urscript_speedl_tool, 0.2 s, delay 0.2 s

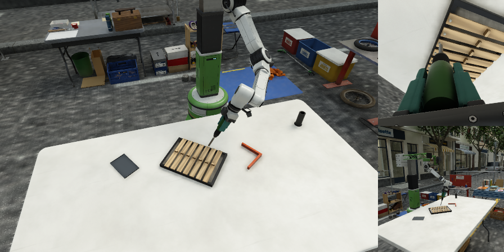R 151 842 900, -40 91 -3, 7 0 -100, 37. Base. Camera 1032, -2 68 73, 100 3 0

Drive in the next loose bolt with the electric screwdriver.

speedl(in_tool([-0.073, 0.021, -0.006, 0.01, 0.61, 0.00]), a=5)
rq_move(255)
set_base([0.000, 0.000, 0.00])
